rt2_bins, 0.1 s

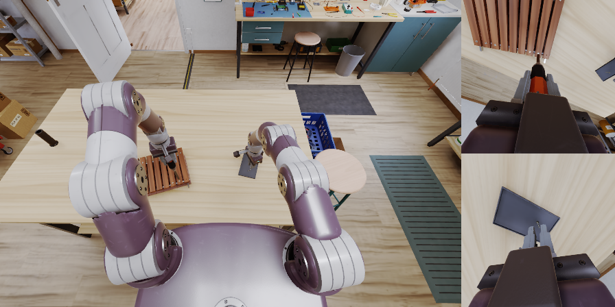R 539 -97 825, 0 0 -100, -90 -43 0, 12. L 451 276 998, -1 0 -100, 33 -94 -1, 31. Base. Camera 15 3 1720, 55 1 -83, 2 -100 0

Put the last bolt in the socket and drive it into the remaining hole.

0 128 128 128 128 128 127 222 128 128 128 128 128 128 255 128 128 128
